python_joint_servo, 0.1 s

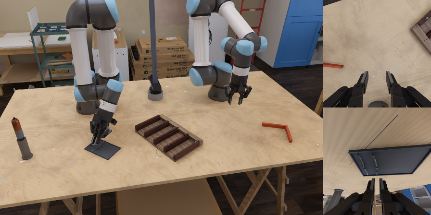R joints 4 11 151 187 116 44, 442 -369 815, 40 -42 -81, 73 69 1, 10. L joints -7 -15 126 112 89 -22, 430 330 951, 0 0 -100, -26 -97 0, 40. Camera 1470 -267 1615, -83 18 -53, 20 98 1
right.servo_j([0.061, 0.191, 2.637, 3.267, 2.030, 0.773])
right.gripper.move(0.010)
left.servo_j([-0.131, -0.264, 2.207, 1.954, 1.554, -0.392])
left.gripper.move(0.040)

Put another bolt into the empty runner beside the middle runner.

right.servo_j([0.067, 0.240, 2.641, 3.321, 2.046, 0.780])
left.servo_j([-0.132, -0.263, 2.207, 1.953, 1.554, -0.393])
